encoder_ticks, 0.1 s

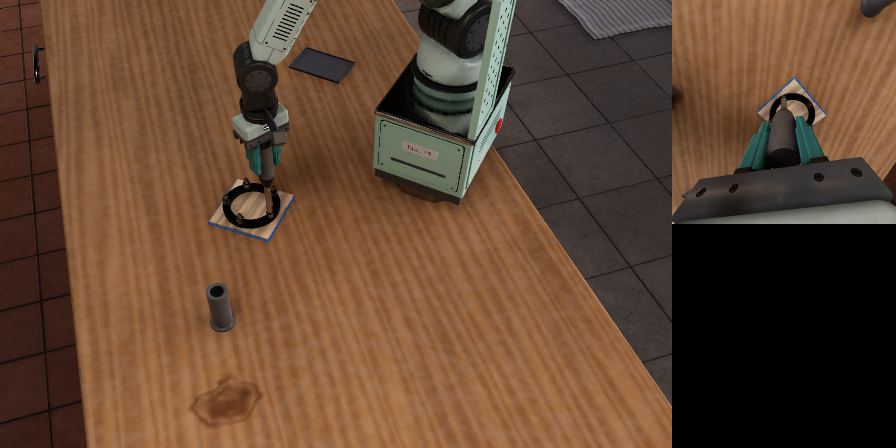R joints -64 34 -14 119 16 29 65, 251 299 935, 0 0 -100, 44 90 0, 34. Camera -339 1163 1928, 30 -59 -75, -89 -45 0
1321,2431,1891,3404,2227,2377,2782,34

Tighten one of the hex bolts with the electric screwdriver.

1322,2436,1894,3406,2229,2368,2780,0
